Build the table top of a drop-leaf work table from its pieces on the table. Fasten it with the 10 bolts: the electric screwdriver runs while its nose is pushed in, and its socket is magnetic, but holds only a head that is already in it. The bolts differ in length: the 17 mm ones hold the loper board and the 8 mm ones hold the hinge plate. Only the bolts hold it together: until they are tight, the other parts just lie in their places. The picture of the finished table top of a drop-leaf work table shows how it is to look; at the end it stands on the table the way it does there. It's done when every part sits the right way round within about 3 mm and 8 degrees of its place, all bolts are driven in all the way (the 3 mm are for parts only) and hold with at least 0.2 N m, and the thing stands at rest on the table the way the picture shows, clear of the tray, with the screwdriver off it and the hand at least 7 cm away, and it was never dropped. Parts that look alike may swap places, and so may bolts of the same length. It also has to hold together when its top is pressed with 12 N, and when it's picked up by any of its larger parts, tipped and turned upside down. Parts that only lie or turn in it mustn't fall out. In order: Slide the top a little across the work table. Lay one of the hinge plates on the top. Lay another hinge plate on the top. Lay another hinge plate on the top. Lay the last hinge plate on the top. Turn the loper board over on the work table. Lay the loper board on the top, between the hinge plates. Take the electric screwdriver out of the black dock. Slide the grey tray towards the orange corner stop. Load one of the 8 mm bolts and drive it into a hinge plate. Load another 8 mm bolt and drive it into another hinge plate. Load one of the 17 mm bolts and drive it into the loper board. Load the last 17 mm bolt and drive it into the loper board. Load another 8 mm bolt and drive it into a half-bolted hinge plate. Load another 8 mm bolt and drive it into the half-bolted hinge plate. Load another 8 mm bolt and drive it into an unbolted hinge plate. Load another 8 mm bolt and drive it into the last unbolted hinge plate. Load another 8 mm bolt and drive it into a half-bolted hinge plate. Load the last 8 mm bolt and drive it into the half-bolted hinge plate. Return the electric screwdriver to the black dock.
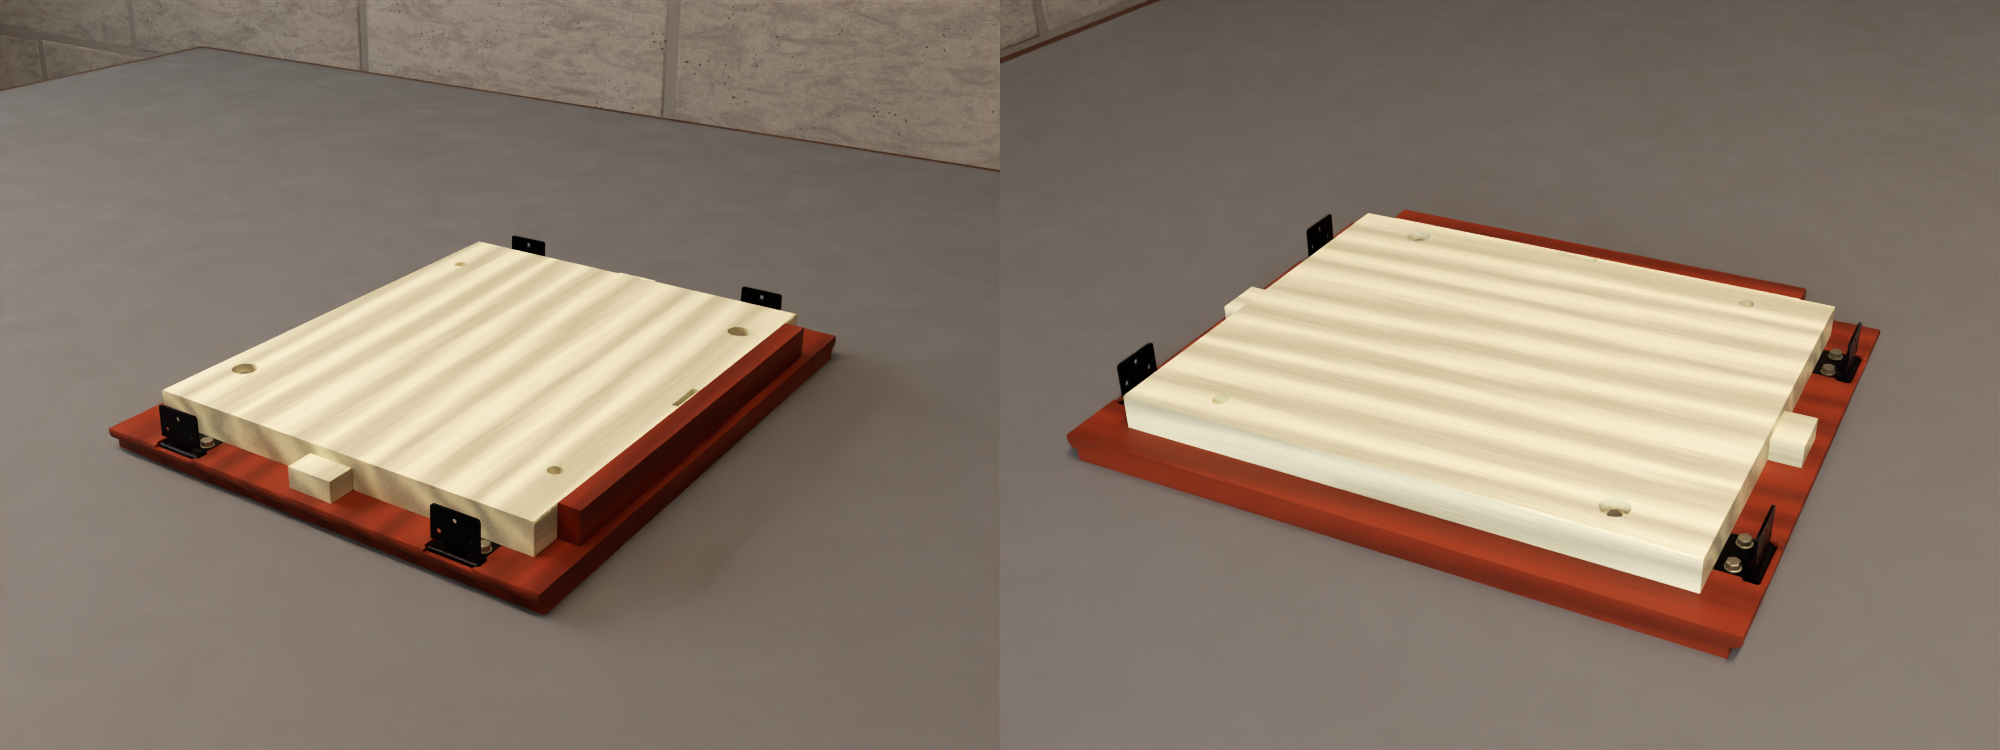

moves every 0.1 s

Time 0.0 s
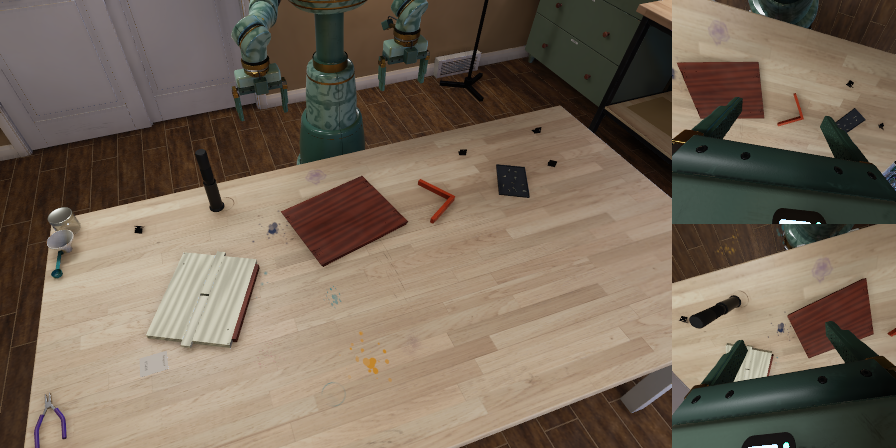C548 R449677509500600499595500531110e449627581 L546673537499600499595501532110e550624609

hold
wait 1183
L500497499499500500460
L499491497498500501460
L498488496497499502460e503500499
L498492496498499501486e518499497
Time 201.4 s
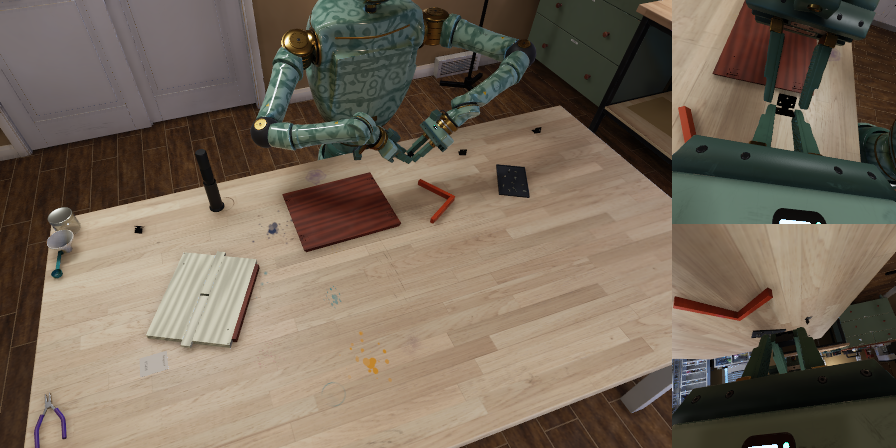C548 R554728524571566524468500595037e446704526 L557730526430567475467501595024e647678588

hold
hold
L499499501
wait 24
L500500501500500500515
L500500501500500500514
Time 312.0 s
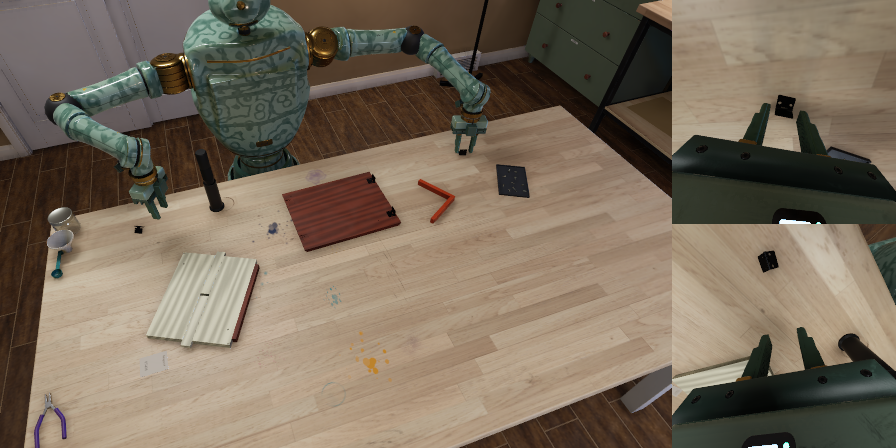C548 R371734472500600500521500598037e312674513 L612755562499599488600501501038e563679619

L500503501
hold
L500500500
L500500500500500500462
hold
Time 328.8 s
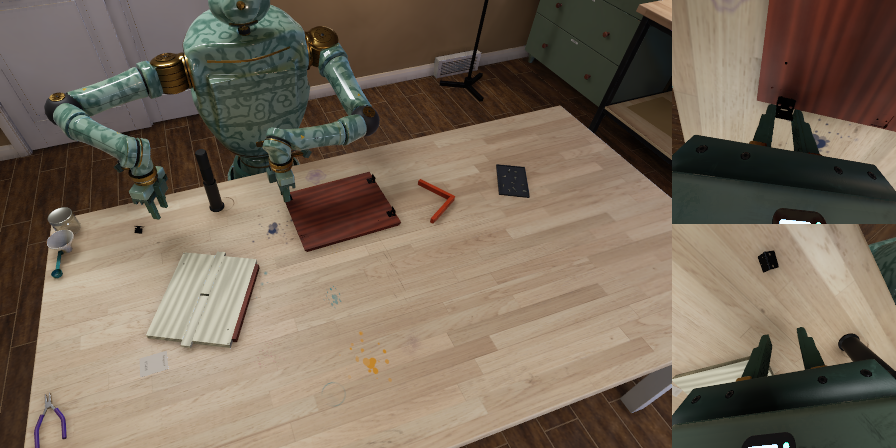C548 R371734472500600500521500598037e312674513 L459749500497600505534505406024e520702536

L501505501503499501500
L501505501503499501500
L501504501503500502500
L501504501503500502500
L501504501503500501500
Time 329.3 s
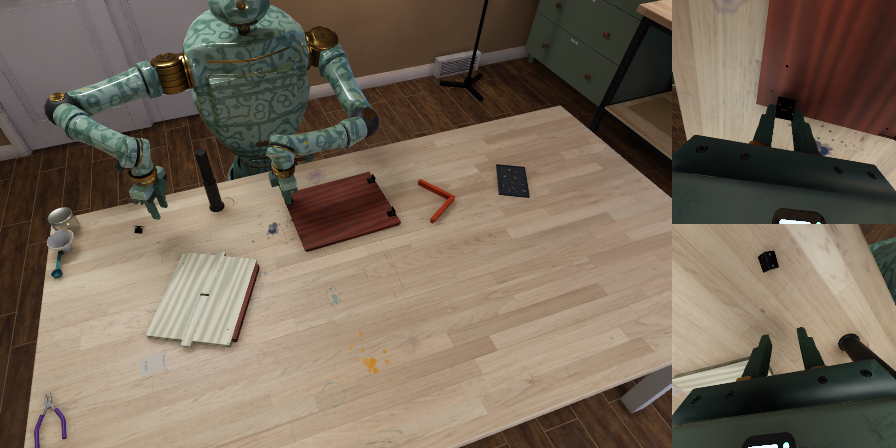C548 R371734472500600500521500598037e312674513 L459751500494599511535512407024e520704537

L500503501
L500502500
L500501500500500500500
L499501500
L499501500
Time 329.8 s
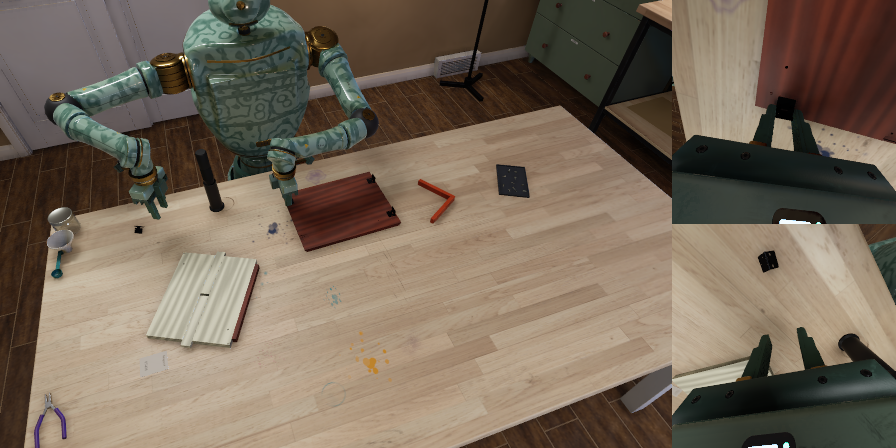C548 R371734472500600500521500598037e312674513 L459753500494599512534514407024e520705537

L500499501
hold
L500499500
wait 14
L500500501
L500501501
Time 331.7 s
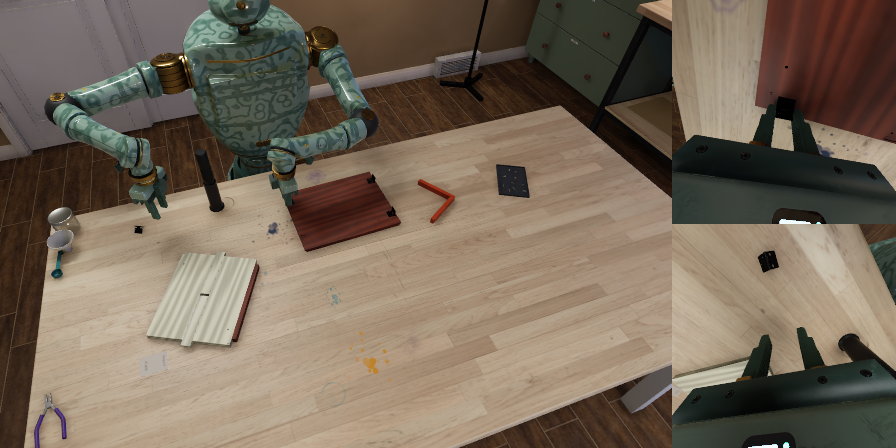C548 R371734472500600500521500598037e312674513 L459753500494599512534514407024e520705537

hold
L500501501
L501502501
hold
L501502500
L501502499
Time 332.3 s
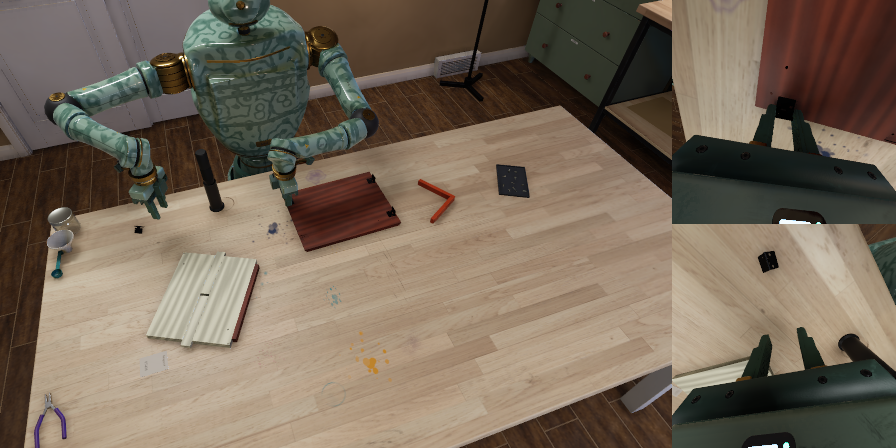C548 R371734472500600500521500598037e312674513 L459753500493599513534514407024e520705537

L501502498499500499500
L501502498497500499500
L501503499494500498500
L501503499493500498500
L501503500493500498500
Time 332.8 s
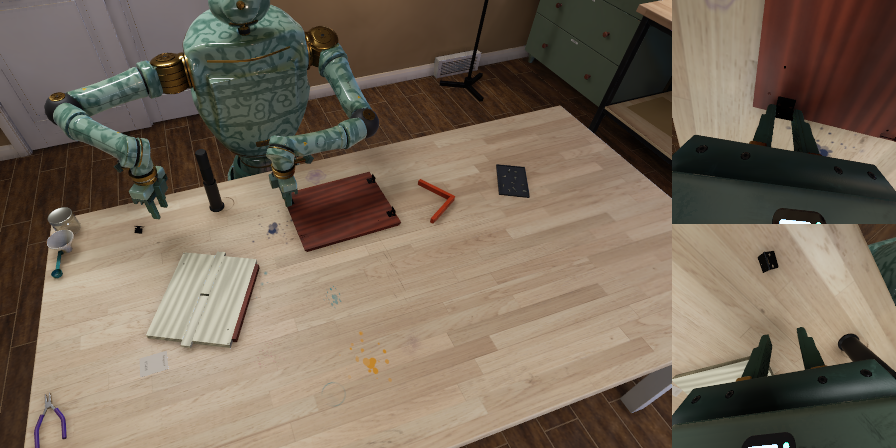C548 R371734472500600500521500598037e312674513 L459753500496600506535507407024e520705537

L501503500495500498500
L501502501497500498500
L501502501
hold
hold
L501502501
L501502501500500500500
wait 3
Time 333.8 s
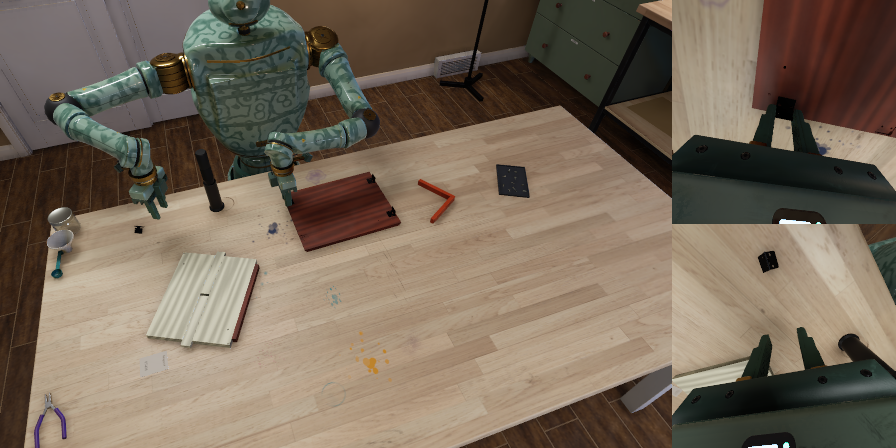C548 R371734472500600500521500598037e312674513 L459753500498600500535501406024e521706538

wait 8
L501501501
L500500501501500500515
L500500501500500500513
L500499500500500500500
hold
L500498500
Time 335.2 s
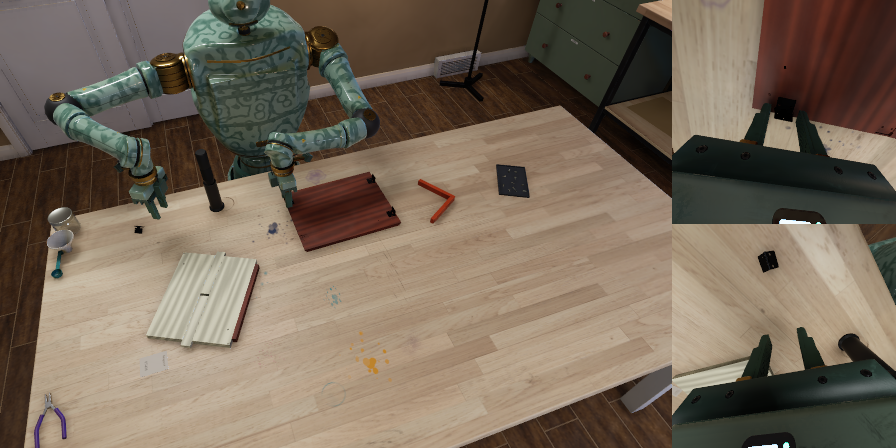C548 R371734472500600500521500598037e312674513 L459753500498600501535502406037e521705538

L500495501
L500489501
L500482501
L500477501
L500480500
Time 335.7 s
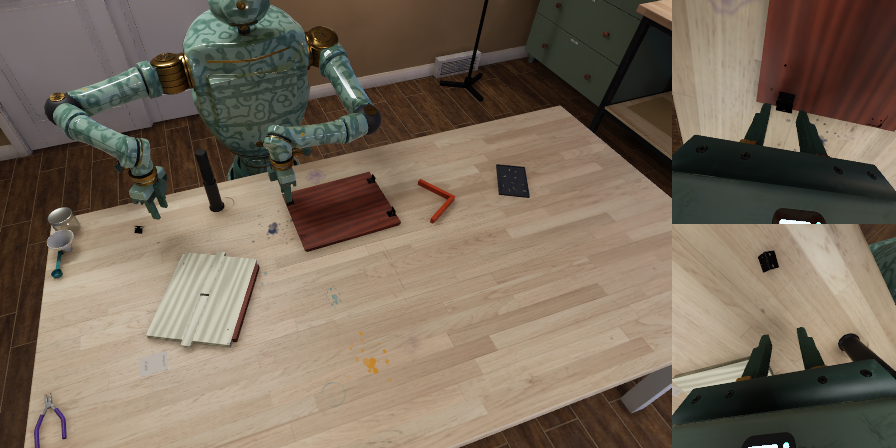C548 R371734471500600500521500598037e312674513 L459746500498600501535501406037e522700536

L500487500
L500494500
hold
hold
hold
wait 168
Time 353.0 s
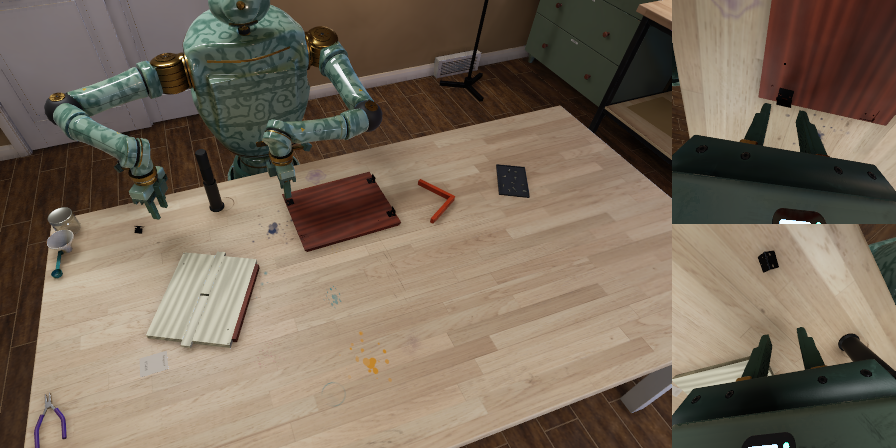C548 R371734472500600500521500598037e312674513 L459743500498600501535502406037e522697535

L500497501
R500498500 L500491501
R500497500 L500482500e500489497
R500495501 L500470500500501500500
R500494501 L499461500
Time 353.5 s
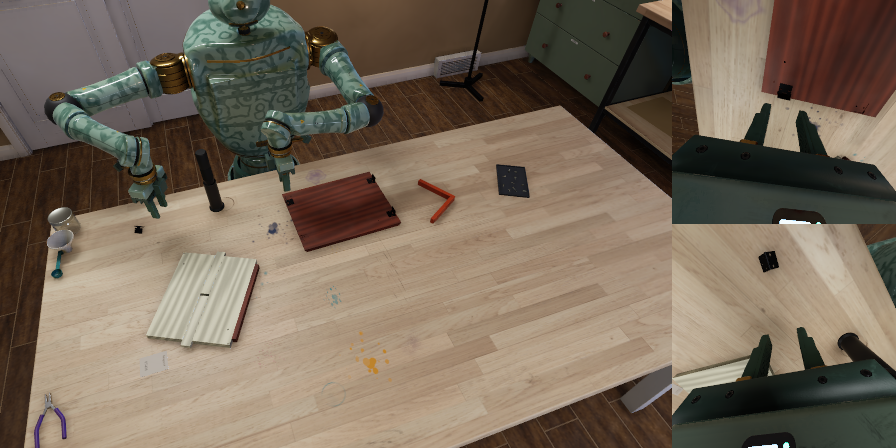C548 R371733471500600500521500598037e312674513 L459733500498600501534502406037e523692534

R500492501 L499456501
R500491500 L500454501
R500490500 L501453501e498463497
R500490501 L500453501
R500492501 L499455500
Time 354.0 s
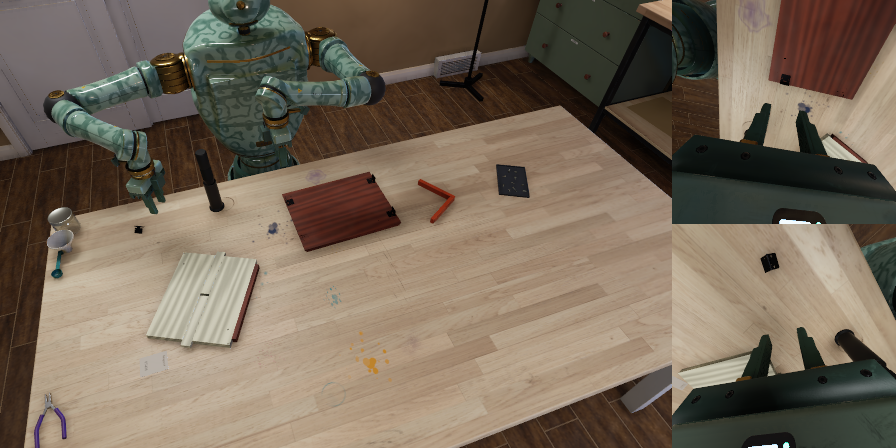C548 R371728472500600500521500598037e312673513 L459709500498600501534501406037e523672532

R500494501 L500460500
R500495501 L500470500500499500500
L500481500
R500498500 L500491500
hold
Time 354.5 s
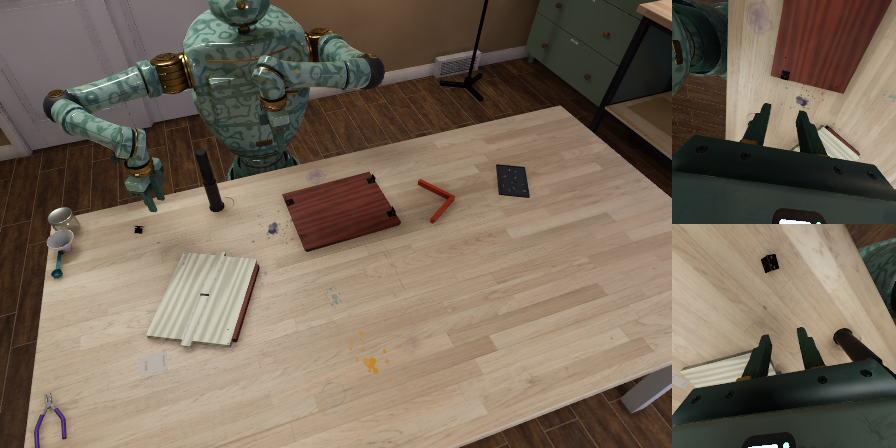C548 R371726472500600500521500598037e312672513 L459698500498600501535502406037e521660533

hold
hold
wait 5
B500496500
B500490500
B500483500
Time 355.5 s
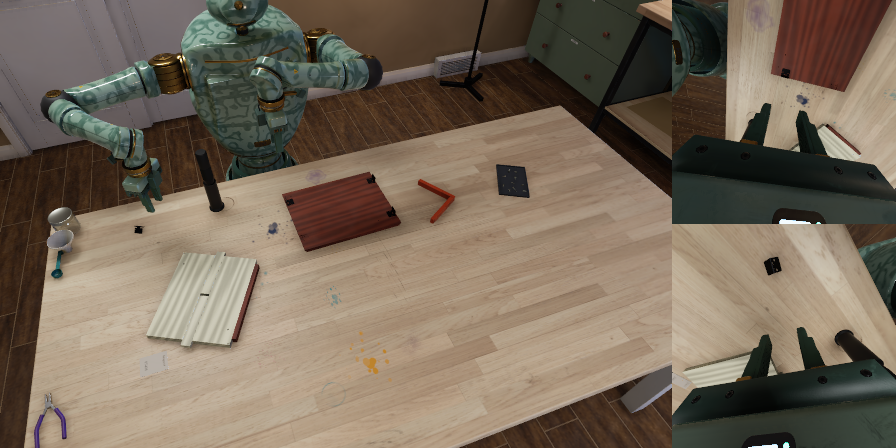C548 R368726471500600500521500598037e310672513 L457698499498600501535501406037e520660532

B500475500
B500468500
B500462500
B501457500
B501451501
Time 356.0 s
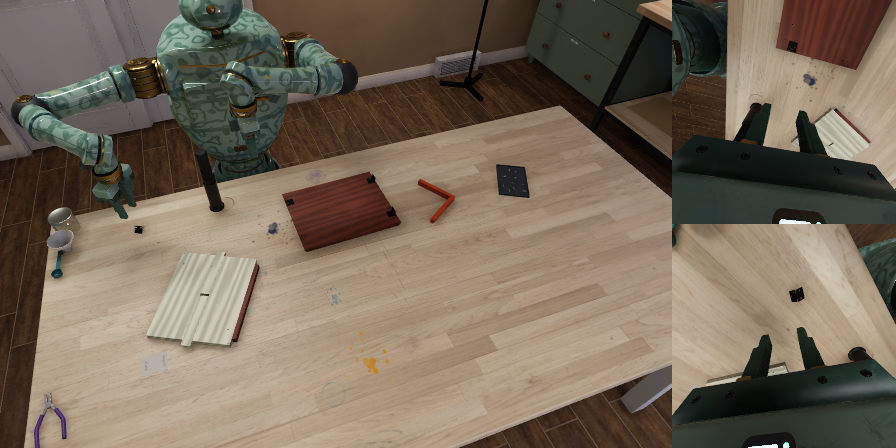C548 R350726464500600500521500598037e293672507 L438698493498600501535501406037e503660526

B500448500
B500445500
B501442500
B501441500
L500500500 B500440500
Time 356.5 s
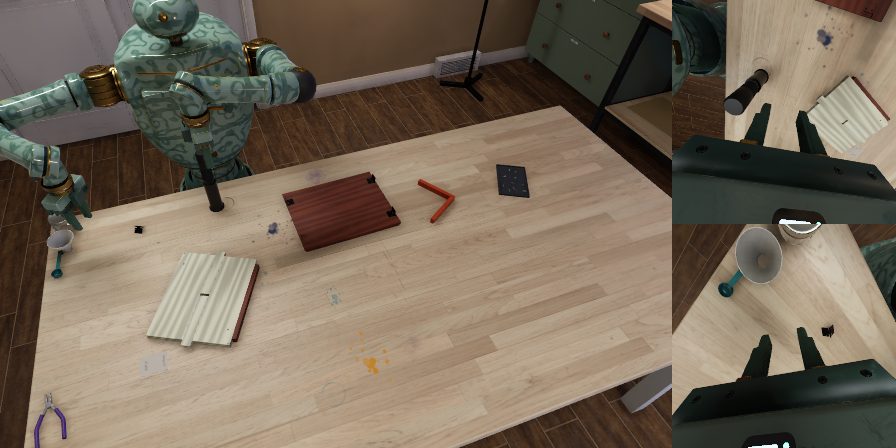C548 R321726454500600500521500598037e265672497 L410698482498600501535502406037e475660517

B500440501
B500442501
B501445500
B501449500
B500453500
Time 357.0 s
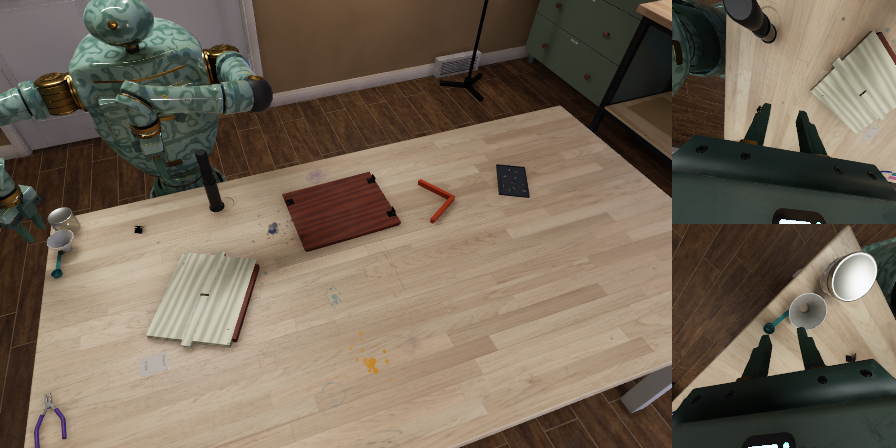C548 R293726444500600500520500598037e237672487 L382698473498600501535502406037e447660507

B500458500
B500464500
B500470500
B500477500
B500484500
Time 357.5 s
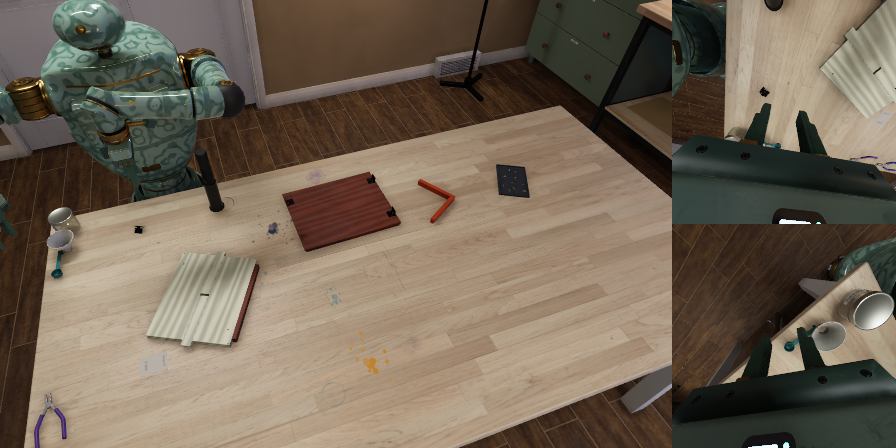C548 R278726439500600500520500598037e220672481 L366698468498600501535501406037e430660501

B500492500
hold
hold
hold
hold
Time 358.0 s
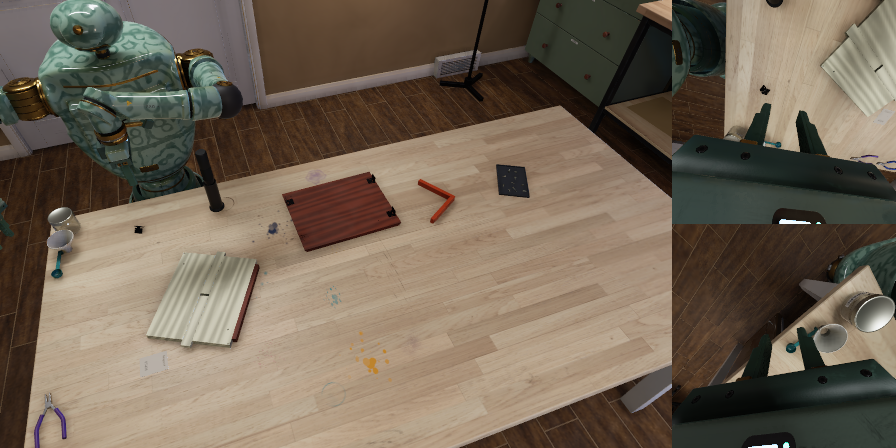C548 R277726439500600500520500598037e218672480 L365698467498600501535501406037e428660501

hold
hold
hold
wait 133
R501499501
R505497504500496501500 L501499501
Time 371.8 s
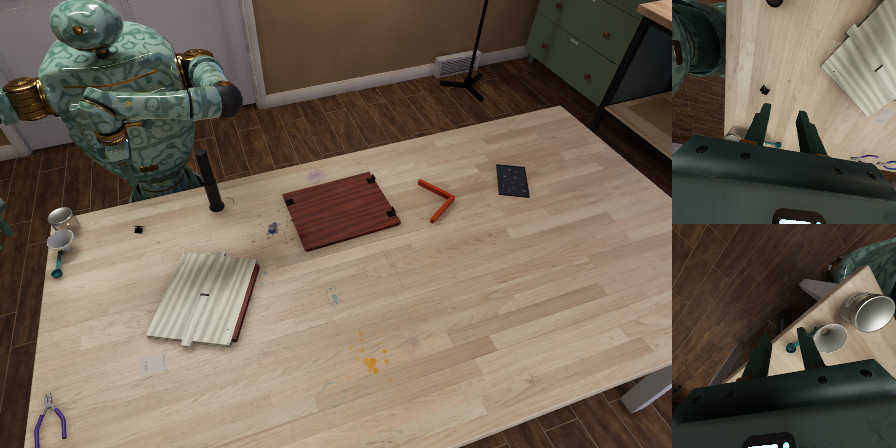C548 R277726439500600500520500598037e218672480 L365698467498600501535501406037e428660501

R512494507500492501504 L503498502500499500500
R522491513500485502500 L506498503500497499500
R532490518500478503497 L509497504500495499500
R537493522500474504500 L512496504500494499500
R540496524501473504500 L515496505500493499500
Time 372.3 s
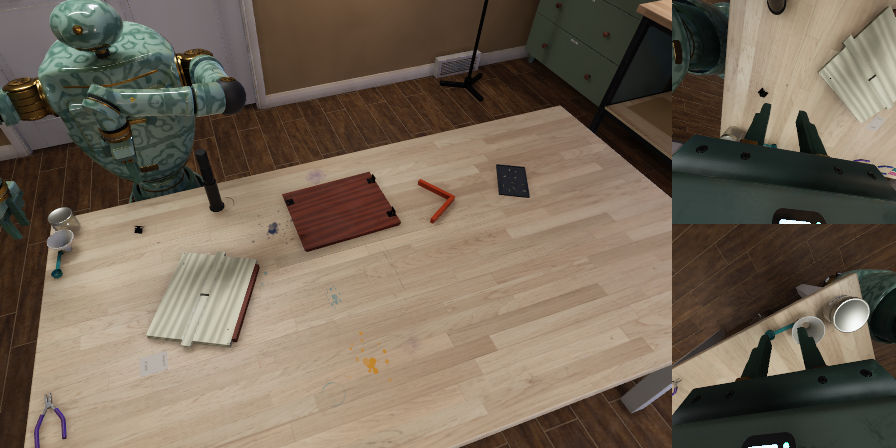C548 R290723446496600499489501599038e225669473 L369697469500600501541501409037e431658503

R540500524501472503500 L517497507499492499500
R540503524501472501500 L519497508499491499500
R541506524501472501500e535495478 L520497508500491499500
R541508523502472500500 L519498507500491500500
R540511522502473500500 L519499508500490500500
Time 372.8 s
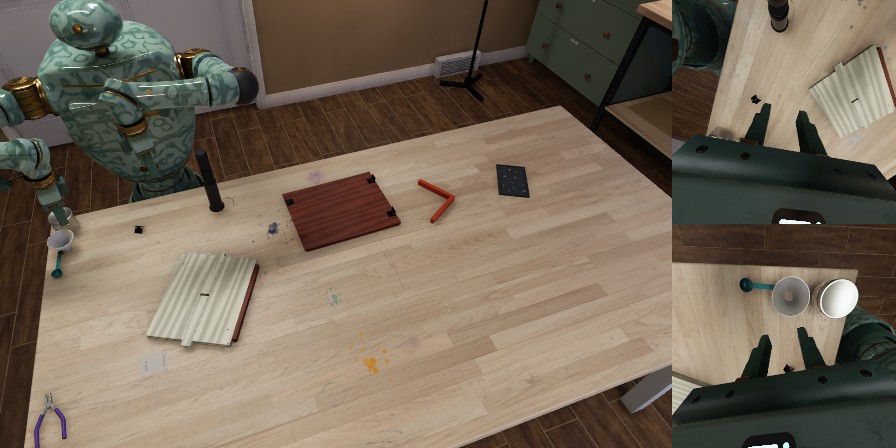C548 R312725458492600497441498581038e244667460 L379695472501600500555499417037e439655509

R539514522502474499500 L519501508500490500500e516501512
R539516522502474498500e540506485 L519501507500490500500
R538518522502474498500 L518502507500491500500
R537519521502476497500 L516501507500492501500
R535522521502477497500 L514503507500492501500
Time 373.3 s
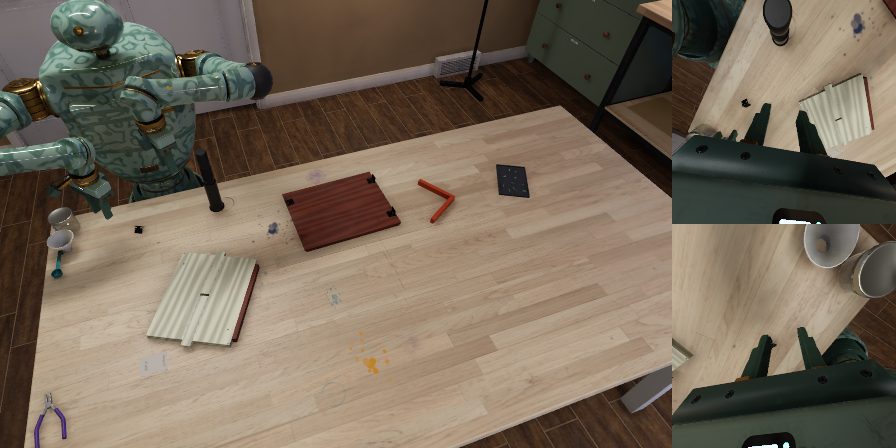C548 R333734470495600498411497545038e266670453 L389696476500600499569500427037e447655516

R534525520502478497500 L512503505501493501500
R531525517502480497500 L510502504501495501500
R523520513502485497500 L507501503500497500500
R514513507501491497500 L504501502500498500500
R506507503
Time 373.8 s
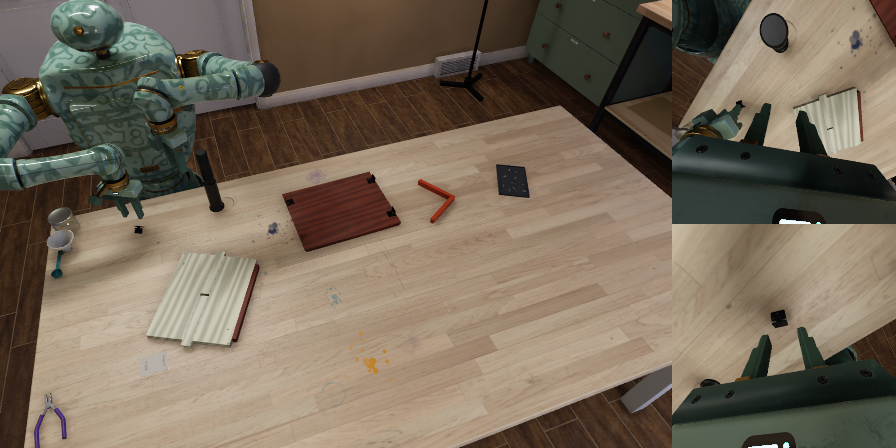C548 R347745478500600500401500514038e281678451 L394698478499600500575501434037e451656520

R502502501
hold
R500499500500500500500
hold
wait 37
R500502501
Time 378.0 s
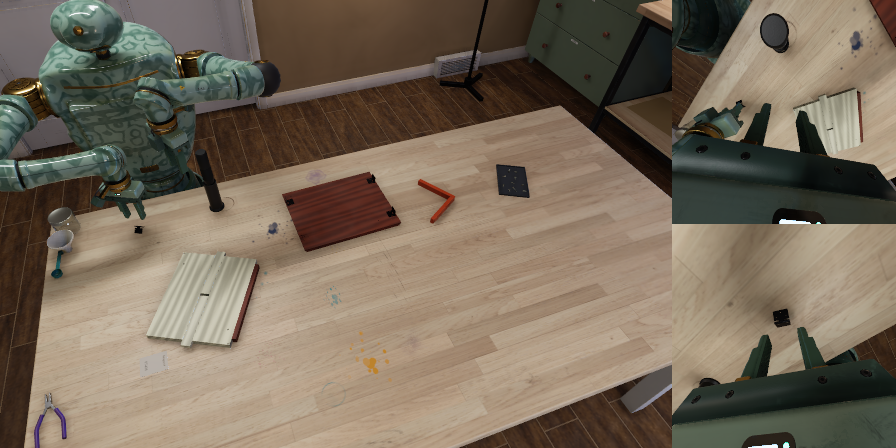C548 R348745478500600500401500513038e281678451 L394698478499600500575501434037e451656520

R500505501
R500509501
R500513501500501500500
R500515501
R500513501
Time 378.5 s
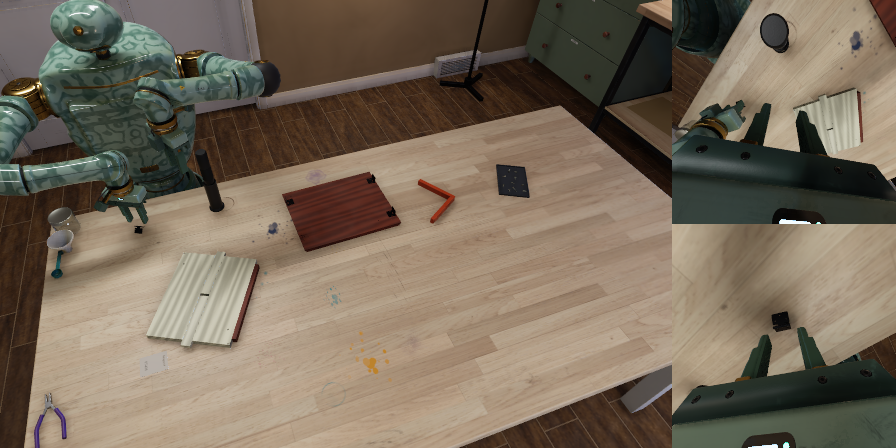C548 R348751478500600500401500514038e282682452 L394698478499600500575501434037e451656520

R500511501
R500509500
R500507500
R500504501
R500502501
